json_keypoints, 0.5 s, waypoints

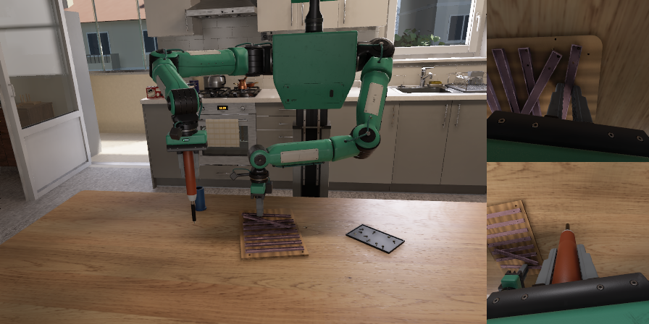R 679 -362 250, -2 -1 -100, 21 -98 0, 29. L 464 -187 25, 0 0 -100, -100 1 0, 14. Base. Camera 1617 -32 606, -93 -17 -32, -17 99 -4
{"right": {"points": [680.7, -360.7, 370.5, 673.5, -337.5, 250.4, 683.6, -385.7, 250.6]}, "left": {"points": [464.3, -187.4, 145.4, 447.4, -187.3, 25.4, 480.9, -187.5, 25.4]}, "base": [0.0, 0.0, 0.000]}

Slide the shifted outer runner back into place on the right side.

{"right": {"points": [680.4, -360.6, 371.8, 676.2, -351.5, 251.8, 680.3, -371.1, 251.9]}, "left": {"points": [464.4, -187.5, 153.4, 448.3, -187.7, 33.5, 479.6, -187.0, 33.4]}, "base": [-0.1, 0.1, 0.000]}
